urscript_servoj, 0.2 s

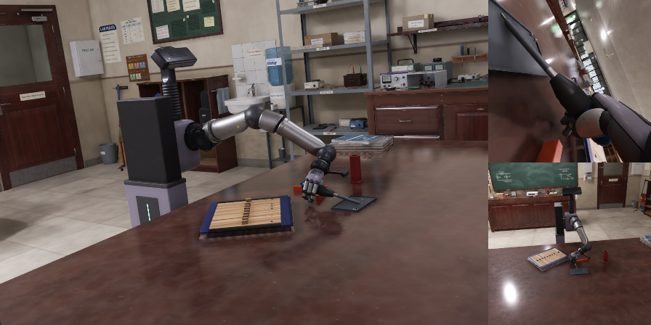R joints 14 113 96 61 101 82 -71, -34 -687 13, -37 17 -91, -91 -29 31, 0, tips 12 50 97, 17 40 99, 4 30 99, -9 38 95. Torso joints 602. Base. Camera -1496 -1586 526, 76 61 -20, 60 -79 -11
servoj([0.2383, 1.9643, 1.6823, 1.0583, 1.7570, 1.4357, -1.2469])
rq_move(255)
set_thumb([0.012, 0.050, 0.097])
set_index([0.017, 0.040, 0.099])
set_middle([0.004, 0.030, 0.099])
set_ring([-0.009, 0.038, 0.095])
set_torso([0.602])
set_base([0.000, 0.000, 0.0000])

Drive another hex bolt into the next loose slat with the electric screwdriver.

servoj([0.2380, 1.9385, 1.6979, 1.0027, 1.7549, 1.4584, -1.2713])
set_thumb([0.021, 0.062, 0.090])
set_index([0.017, 0.037, 0.099])
set_middle([0.004, 0.028, 0.099])
set_base([0.000, 0.000, -0.0002])
